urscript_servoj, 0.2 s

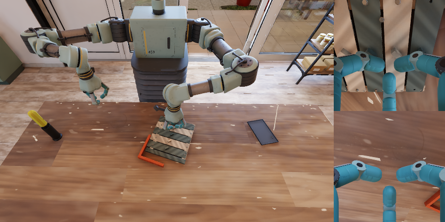R joints 101 64 -94 130 -119 112 136, 370 -292 173, 0 0 -100, 30 95 0, 22, tips 0 -19 133, 16 9 132, -16 9 132. L joints 92 25 -108 111 -121 89 -108, 437 82 51, 1 2 -100, -98 -20 -1, 15, tips 0 15 133, 13 -8 133, -13 -8 133. Torso joints 300. Base. Camera 896 66 748, -63 -2 -78, -3 100 -1
servoj([1.7675, 1.1151, -1.6355, 2.2626, -2.0699, 1.9523, 2.3821]) # right
rq_move(216) # right
set_thumb([0.000, -0.019, 0.133]) # right
set_index([0.016, 0.009, 0.132]) # right
set_middle([-0.016, 0.009, 0.132]) # right
servoj([1.6111, 0.4309, -1.8802, 1.9356, -2.1104, 1.5450, -1.8772]) # left
rq_move(229) # left
set_thumb([0.000, 0.015, 0.133]) # left
set_index([0.013, -0.008, 0.133]) # left
set_middle([-0.013, -0.008, 0.133]) # left
set_torso([0.300])
set_base([0.000, 0.000, 0.0000])

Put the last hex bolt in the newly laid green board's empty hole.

servoj([1.7677, 1.1151, -1.6360, 2.2626, -2.0708, 1.9526, 2.3816]) # right
servoj([1.6512, 0.5440, -1.9341, 1.9830, -2.1201, 1.5410, -1.9599]) # left
set_index([0.014, -0.007, 0.133]) # left
